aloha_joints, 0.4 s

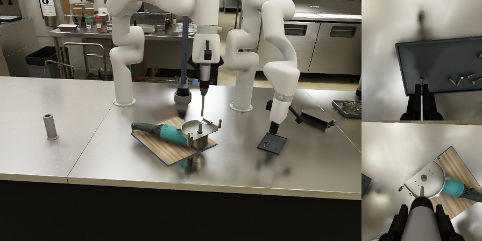R joints 30 17 23 84 -15 74 54, 464 96 324, 18 2 -98, 3 -100 -1, 38. L joints -12 -6 -7 157 4 31 34, 370 430 54, -1 -6 -100, 83 -56 2, 2. Camera 1468 48 674, -88 -3 -48, -5 100 3
[-0.206, -0.099, -0.127, 2.732, 0.071, 0.542, 0.588, 0.02, 0.532, 0.289, 0.400, 1.460, -0.255, 1.295, 0.935, 0.42]

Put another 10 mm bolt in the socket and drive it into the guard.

[-0.176, -0.088, -0.177, 2.669, 0.214, 0.692, 0.201, 0.00, 0.660, 0.348, 0.444, 1.415, -0.308, 1.311, 1.063, 0.00]
